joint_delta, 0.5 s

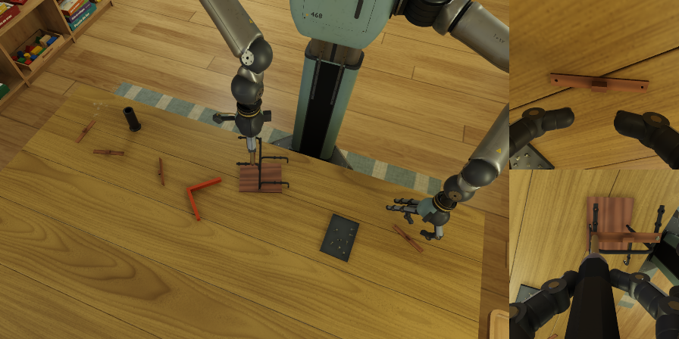R joints 121 20 -126 99 -63 29 -40, 525 -114 312, -8 0 -100, -90 -44 7, 21, tips 0 -20 144, 23 77 145, 0 19 145, -23 78 145. L joints 73 69 -104 90 -50 -3 -10, 488 446 66, 14 -11 -98, 50 87 -3, 31, tips 0 25 129, 23 -103 129, 0 -24 131, -23 -102 129. Torso joints 812. Base. Camera 1101 117 1143, -50 -19 -85, -36 93 0

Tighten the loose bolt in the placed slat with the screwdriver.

R487500495501508491501485t500519491i500501500m500470486r500500500 L501499500499498501500501t500500500i500500500m500500500r500500500 T499 B500500500
